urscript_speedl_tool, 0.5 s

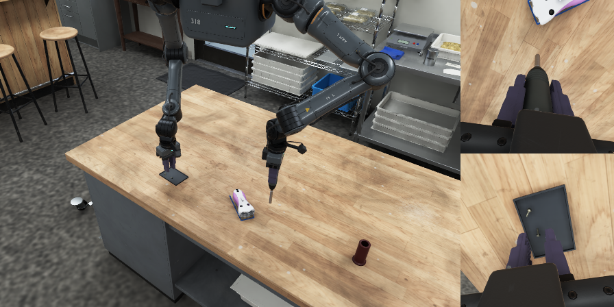R -249 1016 1275, -3 100 3, 72 0 70, 22. L 174 858 1030, 0 100 -1, 28 1 96, 32. Base. Camera 1077, 1 59 81, 100 -2 0

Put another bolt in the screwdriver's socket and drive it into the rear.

speedl(in_tool([-0.001, -0.003, 0.041, -0.01, 0.01, 0.01]), a=5) # right
rq_move(195) # right
speedl(in_tool([0.000, 0.000, 0.000, 0.00, 0.00, 0.00]), a=5) # left
rq_move(195) # left
set_base([0.000, 0.000, 0.000])
